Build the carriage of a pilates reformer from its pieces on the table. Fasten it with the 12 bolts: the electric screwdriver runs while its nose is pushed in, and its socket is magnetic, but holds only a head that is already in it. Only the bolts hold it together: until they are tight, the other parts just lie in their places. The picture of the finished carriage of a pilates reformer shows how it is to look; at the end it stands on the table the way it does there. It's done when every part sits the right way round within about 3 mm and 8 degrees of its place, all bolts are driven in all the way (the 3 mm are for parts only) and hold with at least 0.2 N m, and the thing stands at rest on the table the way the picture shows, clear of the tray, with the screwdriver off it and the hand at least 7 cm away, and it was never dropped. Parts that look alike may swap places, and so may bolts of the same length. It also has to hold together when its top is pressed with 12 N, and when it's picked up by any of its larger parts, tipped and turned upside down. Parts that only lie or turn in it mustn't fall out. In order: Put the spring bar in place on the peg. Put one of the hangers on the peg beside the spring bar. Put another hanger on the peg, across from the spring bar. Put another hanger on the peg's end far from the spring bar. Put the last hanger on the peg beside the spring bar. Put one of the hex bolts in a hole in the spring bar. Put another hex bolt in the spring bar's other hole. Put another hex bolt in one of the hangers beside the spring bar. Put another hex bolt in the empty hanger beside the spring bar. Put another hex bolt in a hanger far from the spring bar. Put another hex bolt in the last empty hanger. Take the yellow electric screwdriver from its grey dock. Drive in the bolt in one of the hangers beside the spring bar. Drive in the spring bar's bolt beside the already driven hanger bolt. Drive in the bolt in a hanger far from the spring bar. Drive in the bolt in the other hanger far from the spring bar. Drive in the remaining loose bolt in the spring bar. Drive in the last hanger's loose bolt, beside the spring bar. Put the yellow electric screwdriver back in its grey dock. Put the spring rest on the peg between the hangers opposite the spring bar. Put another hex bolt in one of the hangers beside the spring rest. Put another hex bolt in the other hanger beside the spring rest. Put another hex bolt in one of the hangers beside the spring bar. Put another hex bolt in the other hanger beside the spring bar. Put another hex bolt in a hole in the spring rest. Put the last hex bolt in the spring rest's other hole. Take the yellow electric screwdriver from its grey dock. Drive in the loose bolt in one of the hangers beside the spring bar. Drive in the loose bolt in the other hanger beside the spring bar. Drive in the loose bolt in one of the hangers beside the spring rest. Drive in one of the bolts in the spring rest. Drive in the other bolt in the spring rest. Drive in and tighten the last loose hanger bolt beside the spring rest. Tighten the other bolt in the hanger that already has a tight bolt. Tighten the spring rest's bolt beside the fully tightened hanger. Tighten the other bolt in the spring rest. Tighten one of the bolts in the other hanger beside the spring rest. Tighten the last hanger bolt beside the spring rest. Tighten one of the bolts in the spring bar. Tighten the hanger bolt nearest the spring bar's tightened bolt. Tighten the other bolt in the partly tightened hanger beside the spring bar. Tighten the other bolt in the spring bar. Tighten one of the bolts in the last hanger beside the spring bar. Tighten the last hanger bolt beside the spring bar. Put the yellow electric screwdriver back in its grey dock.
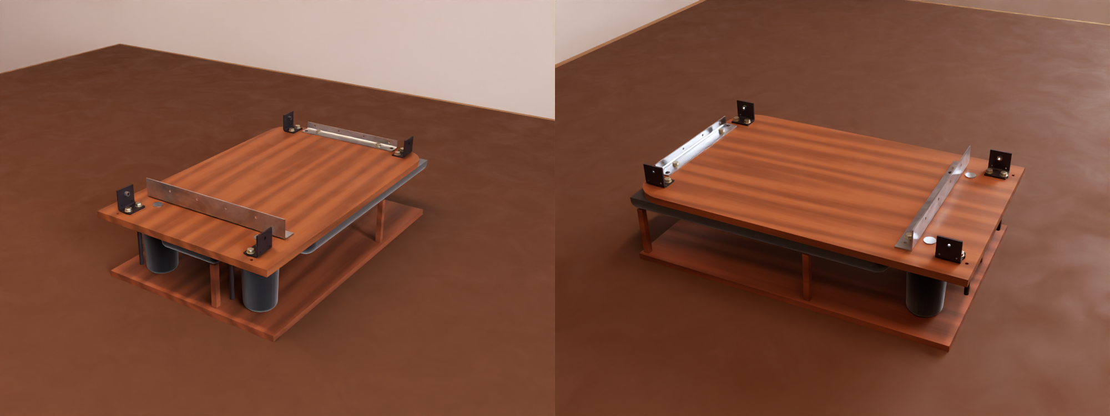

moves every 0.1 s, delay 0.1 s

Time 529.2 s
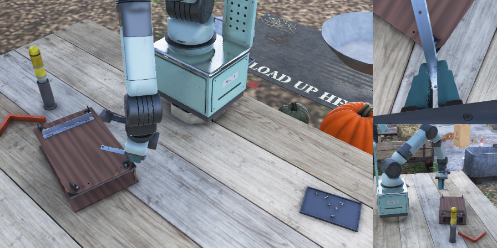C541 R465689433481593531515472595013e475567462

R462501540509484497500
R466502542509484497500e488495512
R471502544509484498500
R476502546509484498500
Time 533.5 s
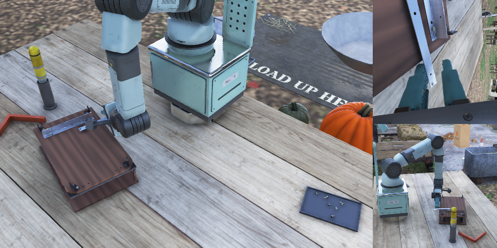C541 R438698485453552571471415544023e468586452

R504500494
R505499492
R506499492498500498500
R506497492495500497500
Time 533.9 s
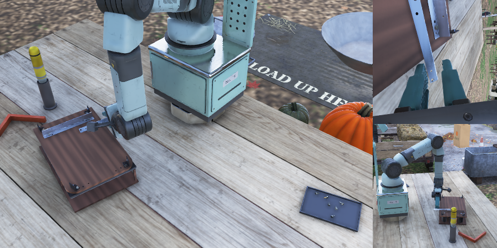C541 R440698483453552571471415544023e469586452

R504494493490500494500
R503492494485500490500
R502489495481500487500
R502488496479500486527
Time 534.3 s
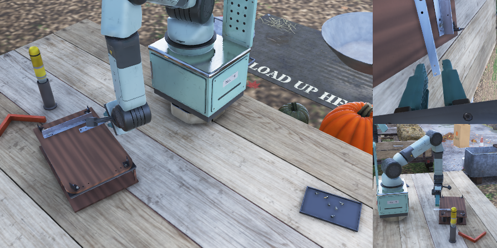C541 R442696480458565564465424554023e468577457

R497488497478500486500
R493488496478500485500
R487489497478500485500
R482491496478500485500
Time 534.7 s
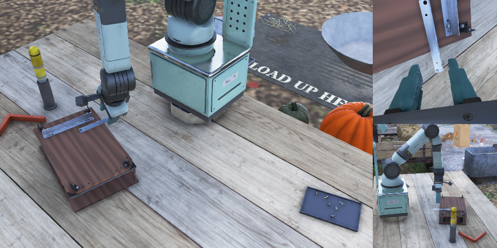C541 R441691478474588540452452573046e462561476

R479492497478500485500
R479493496480500487500
R483495498485500490500
R488497499490500493500
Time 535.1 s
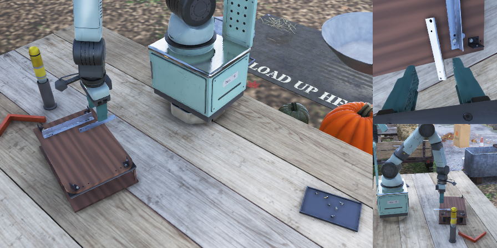C541 R433687476493599512445486582050e451555499

R495499499495500497500
hold
R500500500499500500500
hold
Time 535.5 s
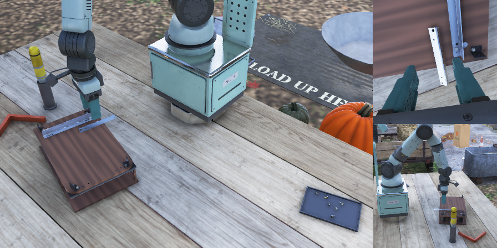C541 R430687476499600502445497583050e447555509

hold
hold
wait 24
R500500500500501500500
R500500500500506500500
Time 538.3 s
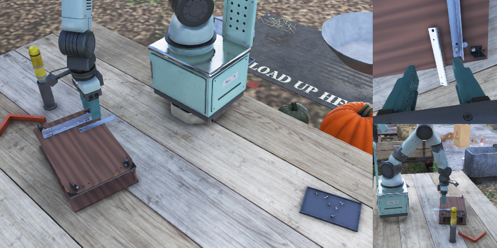C541 R430687476499600502445498583050e446555509

R500501500500512500500
R499502499500523500500
R498503499500532501500
R497503499500538501500
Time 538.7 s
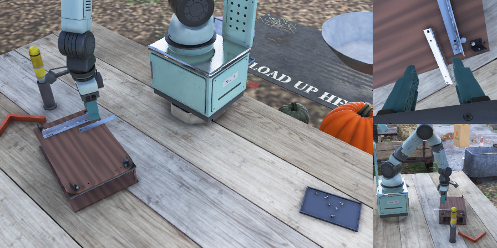C541 R430687476499600502465498594050e447555507

R497503499500541501471
R497503499499541501500
R496503499499541501500
R496504499500541501500
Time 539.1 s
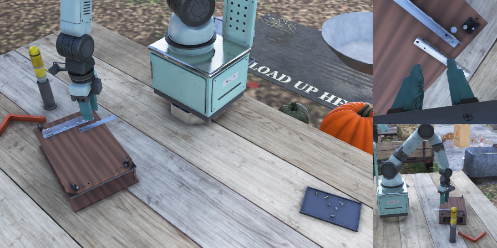C541 R429689475499600502522498598028e449555502

R496504500500541501500
R497504499500541501500
R496503500500541501500
R497503499500540501500
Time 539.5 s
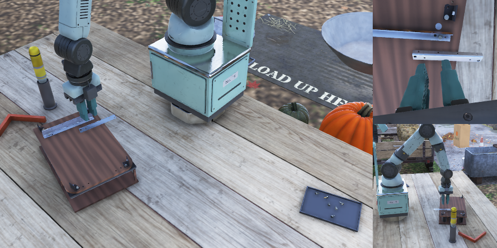C541 R428690475499600503572499569021e451556497

R497504499500541502500
R497504499499541502500
R497504499499541501500
R497503500499540501500
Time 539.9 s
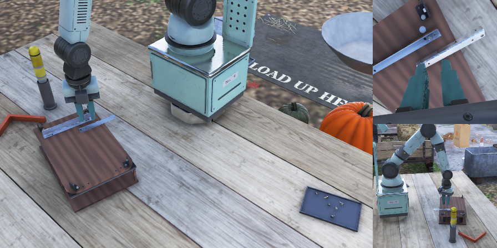C541 R426692474498600503598501518021e453557492

R497504499500541501500
R497504499500541501500
R498504499499541501500
R498504500499540501500
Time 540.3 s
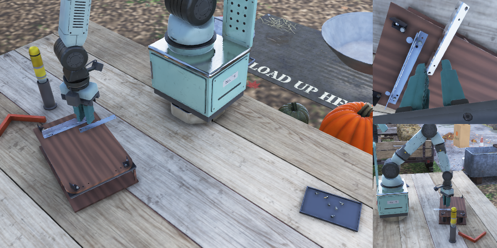C541 R425693474499600503592502460021e454559487

R498505499499538501500e506506485
R497508499500531501500
R499511499500522501500
R500513500500511500500
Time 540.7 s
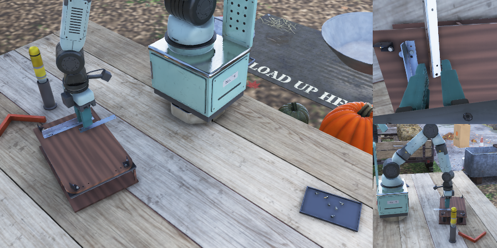C541 R424696474499600503562503422021e456561482

R501513500500504500500
R500509500
R500505500
hold
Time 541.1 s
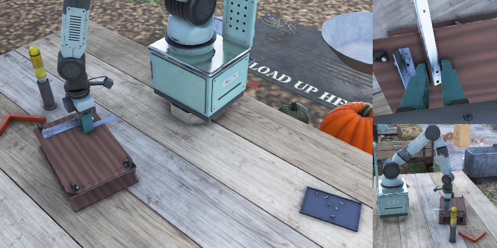C541 R424700474499600503556503417021e453565479

hold
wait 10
R500501500
R499502501
R499503501
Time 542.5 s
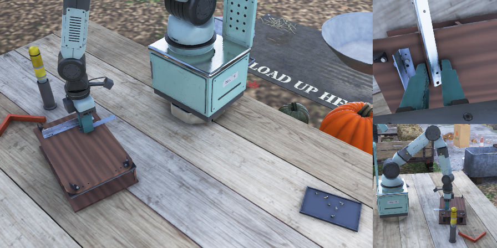C541 R424701474499600503557503418021e453565479

R500504500
R500504500500500501500
R500504500500500501495
hold
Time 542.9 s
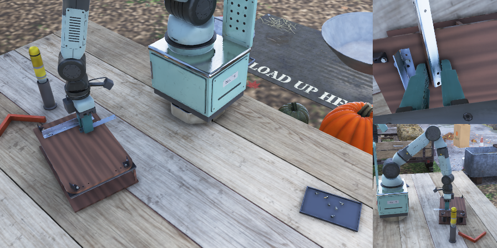C541 R424701474498600503557503418021e452566480

hold
R500504500500500500505
R499504502501500500490
R499504502501500501492
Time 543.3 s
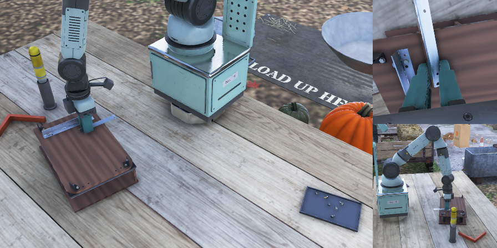C541 R424701474499600502557502418017e452565480

hold
R499504502
hold
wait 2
R499502502
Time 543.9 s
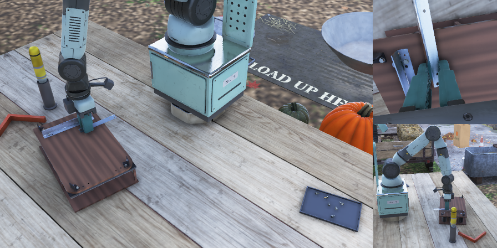C541 R424701473499600502557503418016e452565480

R499499502
R500498501
R500497500500500500504
R500497500
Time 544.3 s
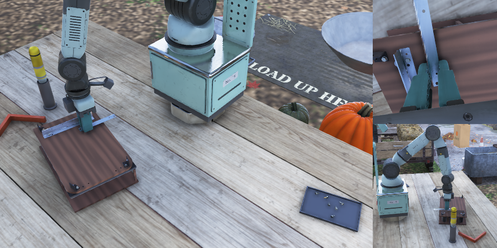C541 R424700474498600503557503418015e453565480

R500497500500500500490
R500496500
R500496500
R500496500
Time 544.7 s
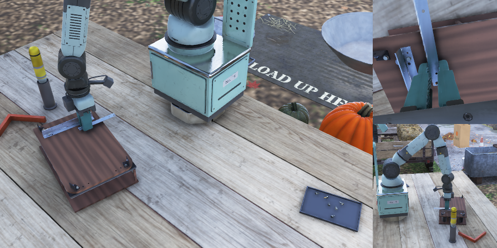C541 R424699474498600503557503418014e453564480

hold
hold
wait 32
R500499500
R500495500
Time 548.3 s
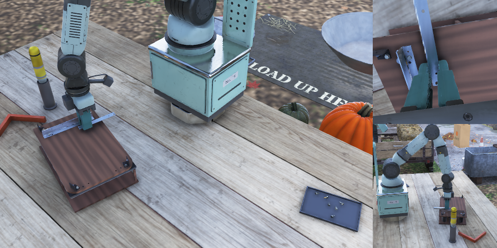C541 R424698474498600503557503418014e454563480

R500489500501499500500
R500482500501496500500
R502476501502489500500
R504472503504479501500
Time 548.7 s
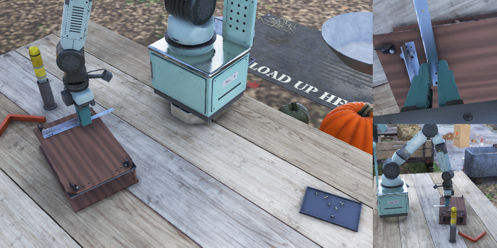C541 R424693474498600504560504420014e457561481

R506470504506471501500
R506468505508464501500
R506467505509461500500
R506467505509461499500
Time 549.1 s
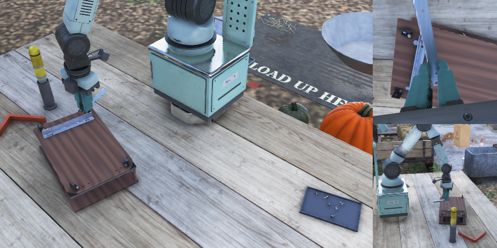C541 R426680476493599511588511454014e468552484

R506467506510461498500
R506467506511461497500
R506468505511461497500
R506468504511461496500
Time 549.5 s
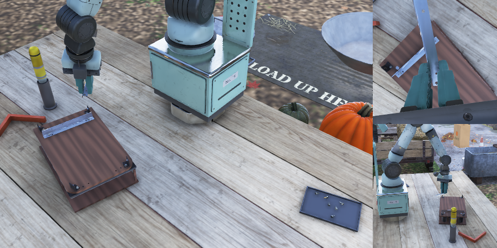C541 R429667478488597519599510510014e477545491

R506475504512461495500
R506488505513461494500
R506504505514462493500
R507519505514463492500
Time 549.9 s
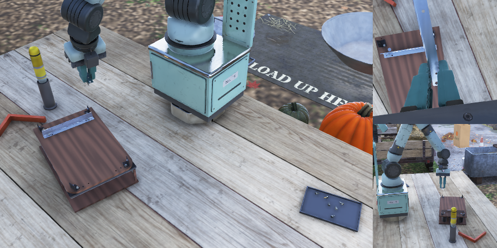C541 R431659480482595527579497562014e483540497

R506528505514463492500
R506533505514463491500
R506534504514463490500
R507534504515464489500
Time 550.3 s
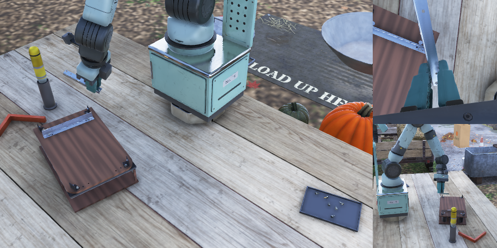C541 R434670482477591536535474590014e479545489

R507533505515465489500
R507534506516465488500
R507533505516467488500e493528467
R506531504515471488500
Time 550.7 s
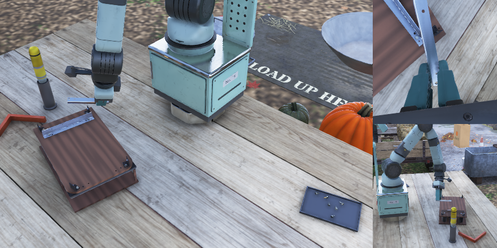C541 R436684485472586543483452586014e473554477

R505525503511477491500
R503517501506486494500
R501509500503493497500
hold
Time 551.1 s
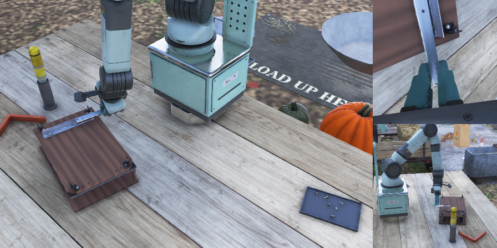C541 R438693486470583546455445570014e471564467

R500501500
hold
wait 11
R500500499502500502500
R501501499505500504500
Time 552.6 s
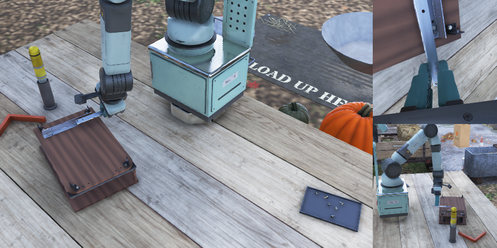C541 R438694486469583547454444569014e471565466

R501504499510500507500
R501506499515500510500
R501507499518500511500
R501507499518500512500
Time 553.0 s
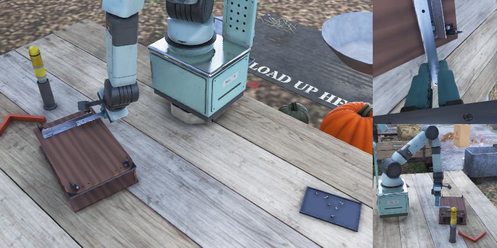C541 R438695485462573557460432561014e475572458

R500507499514500509500
R500507499509500506500
R500506500505500503500
R500504500502500501514
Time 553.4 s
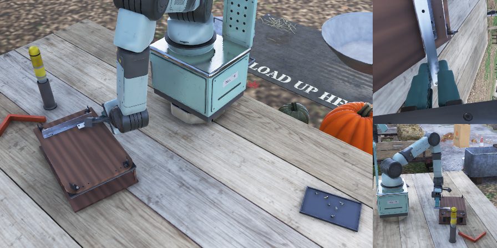C541 R438698485454555570470416546014e479585449

R499502500500500500509
R500500500
R500499501
R500498501
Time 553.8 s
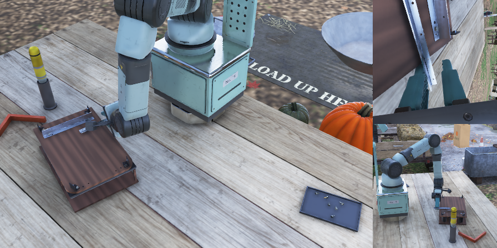C541 R438699485454553571471415544023e479587448

R501498499
R502498497
R503499495
R504500494
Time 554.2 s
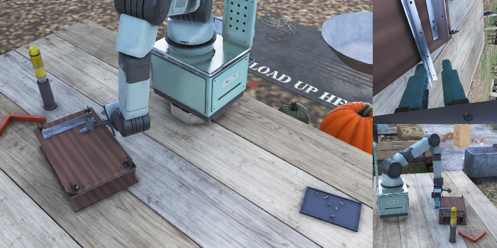C541 R439698484454553571471415545023e480586448

R505501493
R505501493
R505499493498500499500
R505496493495500497500
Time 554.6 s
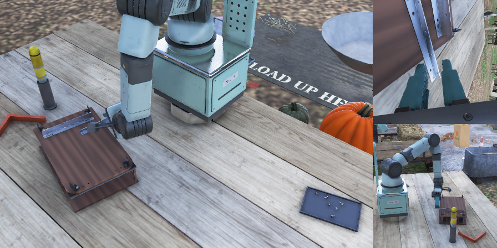C541 R441698482454553571471415545023e480586447

R504493494489500493500
R502490495484500489500
R500488497480500487500
R500487497478500485527
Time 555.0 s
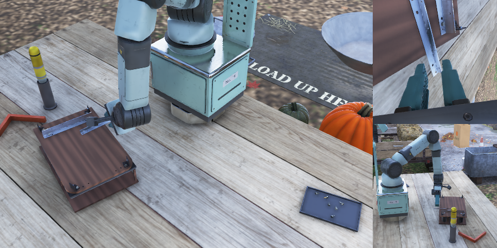C541 R442696479459566563464425555023e478577454

R497488498477500485500
R492488498477500485500
R486490498478500485500
R481491497477500484500e463479559
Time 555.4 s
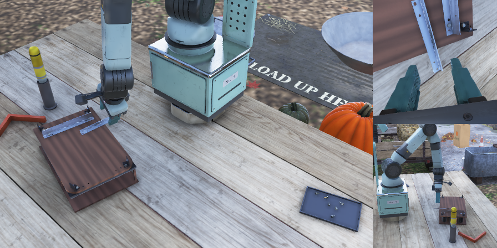C541 R441691478475589538451455574050e469560472

R479493497478501485500
R480494497480501488500
R483496499484500490500
R487497499488500492500
